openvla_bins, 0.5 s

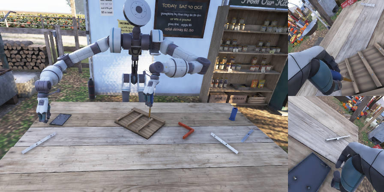R -702 177 1222, -6 86 51, 8 51 -85, 2, tips 24 42 133, 27 74 135, 9 54 93. L 45 50 1205, 13 88 46, 42 -47 77, 22, tips 20 -31 153, 32 -74 154, 9 -72 155. Base. Camera 750, 5 -90 -43

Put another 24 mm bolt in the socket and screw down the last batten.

128 128 128 128 128 128 2 128 128 128 128 128 128 128 128 128 127 132 129 128 126 127 14 128 128 129 128 128 128 128 128 128 128 128 128
